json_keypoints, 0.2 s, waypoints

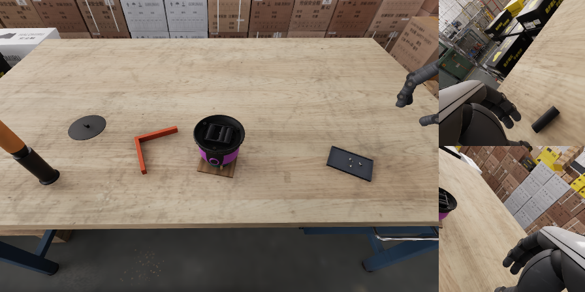R 478 -345 254, 19 9 -98, 89 41 21, 29, tips 15 25 124, 24 69 125, 6 69 125. L 422 724 43, 0 0 -100, -30 -95 0, 30, tips 15 -24 124, 24 -69 125, 7 -69 125. Base. Head 0 50. Camera 187 0 499, 64 0 -77, 0 -100 0
{"right": {"points": [455.3, -356.0, 371.3, 455.8, -355.5, 248.8, 499.7, -335.3, 259.0], "thumb": [14.7, 24.8, 124.5], "index": [23.8, 69.1, 125.5], "middle": [6.4, 69.2, 125.4]}, "left": {"points": [422.2, 724.2, 163.0, 414.8, 700.4, 43.0, 429.9, 748.0, 43.0], "thumb": [15.3, -24.1, 124.5], "index": [24.1, -69.1, 125.5], "middle": [6.6, -69.0, 125.5]}, "base": [0.0, 0.0, 0.000], "head": [0.001, 0.871]}

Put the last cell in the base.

{"right": {"points": [455.5, -355.7, 371.8, 455.9, -355.2, 249.3, 499.8, -334.9, 259.5], "thumb": [14.8, 25.0, 124.4], "index": [23.9, 68.5, 125.6], "middle": [6.3, 68.6, 125.4]}, "left": {"points": [437.3, 724.7, 158.0, 429.6, 700.4, 38.1, 445.1, 748.0, 37.9], "thumb": [15.5, -24.5, 124.3], "index": [24.1, -68.9, 125.5], "middle": [6.5, -68.7, 125.3]}, "base": [-0.1, -0.1, 0.000]}
